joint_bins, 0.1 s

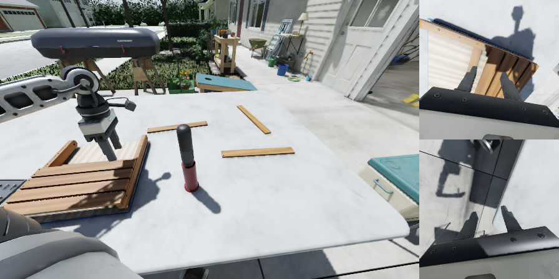R joints 81 77 -70 125 -85 100 -102, 340 -311 128, 0 0 -100, 50 87 0, 52. L joints 94 98 -89 115 -83 99 -33, 288 437 103, -11 -7 -99, -77 -63 12, 52. Torso joints 296. Base. Head 24 40. Camera 118 35 419, 70 31 -64, 41 -91 0

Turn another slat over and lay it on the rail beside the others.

128 128 128 128 128 128 128 121 127 124 129 124 128 129 142 121 128 128 128 128 128 128
